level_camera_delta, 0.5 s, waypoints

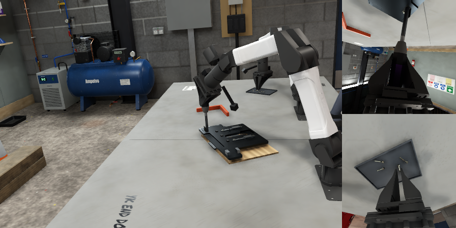R 453 519 1859, 0 100 -1, -57 1 82, 10. L 95 395 1267, -48 63 61, -79 -1 -61, 30. Camera 540, -3 32 95, 100 10 0

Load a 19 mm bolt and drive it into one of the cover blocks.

R498503501501500500500 L500500500500500500490
